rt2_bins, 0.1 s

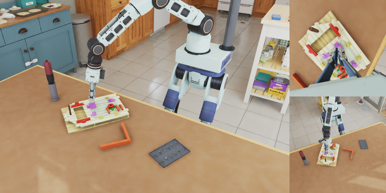R 593 -317 76, 9 -15 -98, -84 -55 1, 4. Base. Camera 1343 484 773, -71 -45 -54, -54 84 0

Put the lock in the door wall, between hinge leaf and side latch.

0 127 128 128 128 128 128 255 128 128 128
